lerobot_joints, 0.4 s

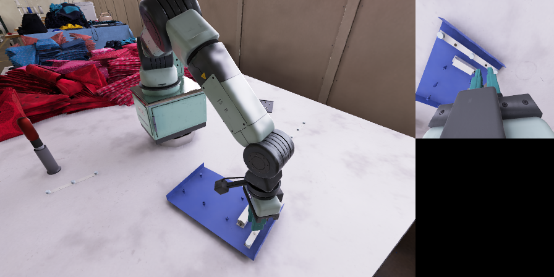R joints 15 64 21 76 -27 46 -51, 583 -55 84, -1 0 -100, 92 -40 -1, 14. Camera 772 -308 553, -69 44 -58, 56 83 -3
{"j1.pos": 14.7, "j2.pos": 63.7, "j3.pos": 21.2, "j4.pos": 76.0, "j5.pos": -26.7, "j6.pos": 45.7, "j7.pos": -51.5, "grip.pos": 15}

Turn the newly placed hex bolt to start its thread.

{"j1.pos": 17.3, "j2.pos": 67.0, "j3.pos": 26.3, "j4.pos": 74.7, "j5.pos": -33.8, "j6.pos": 46.5, "j7.pos": -74.4, "grip.pos": 15}
